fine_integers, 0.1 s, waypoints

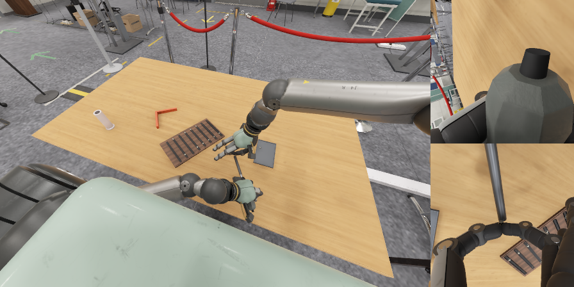R 447 57 104, -16 23 -96, -45 85 28, 0, tips 0 -9 128, 23 86 141, 0 6 130, -23 86 141. L 338 -84 64, 41 -69 -60, -31 52 -80, 0, tips 0 4 140, 23 33 49, 0 18 74, -23 33 49. Base. Head 20 55. Camera 121 26 638, 54 20 -82, 35 -94 0
44697,5657,10410,7332,-29238,-4039,0,0,-852,12821,2303,8629,14107,0,594,13018,-2303,8614,14095,33844,-8387,6353,-6981,25255,-12587,0,0,408,13957,2303,3303,4921,0,1763,7425,-2303,3342,4875,0,0,0,3540,9590

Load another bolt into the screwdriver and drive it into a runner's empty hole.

44583,5674,10298,7328,-29188,-4027,0,0,-637,12664,2303,8541,14098,0,389,13003,-2303,8589,14116,33215,-7280,4837,-7225,27290,-9258,0,0,-331,13712,1703,-1196,2120,600,-1138,2125,-1703,-1360,1980,16,-80,0,3496,9589
